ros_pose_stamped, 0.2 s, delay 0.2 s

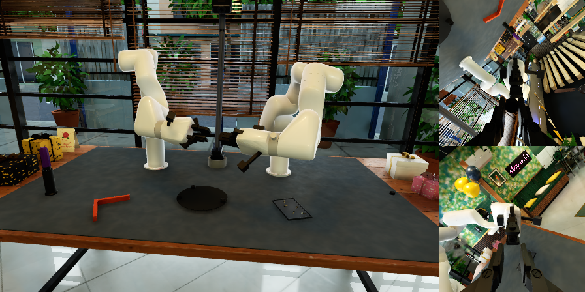R 493 -6 302, 34 94 1, 67 -23 -71, 25. L 521 85 296, -35 -94 -3, 64 -26 72, 20. Camera 1378 136 528, -95 -9 -29, -10 100 2
right_pose: {position: {x: 0.4926, y: -0.0061, z: 0.3016}, orientation: {x: -0.686, y: -0.155, z: -0.381, w: 0.600}}
right_gripper: {position: 0.0254}
left_pose: {position: {x: 0.5205, y: 0.0852, z: 0.2955}, orientation: {x: 0.703, y: 0.145, z: -0.368, w: 0.591}}
left_gripper: {position: 0.0198}

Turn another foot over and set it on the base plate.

right_pose: {position: {x: 0.4921, y: -0.0048, z: 0.3014}, orientation: {x: -0.687, y: -0.155, z: -0.381, w: 0.600}}
left_pose: {position: {x: 0.5193, y: 0.0644, z: 0.2986}, orientation: {x: 0.691, y: 0.156, z: -0.377, w: 0.597}}
left_gripper: {position: 0.0000}
